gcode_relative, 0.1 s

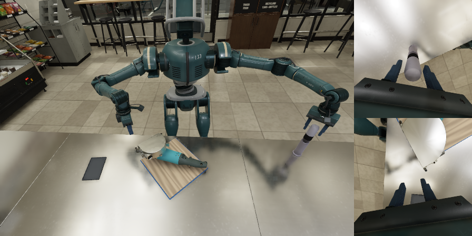R 400 -330 981, 1 0 -100, 94 33 1, 40. L 458 617 957, 1 0 -100, -75 -66 0, 56. Base. Camera 1044 -61 1618, -75 -2 -67, 3 100 -6

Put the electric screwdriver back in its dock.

T2 G91 G1 X0.4 Y0.6 Z18.1
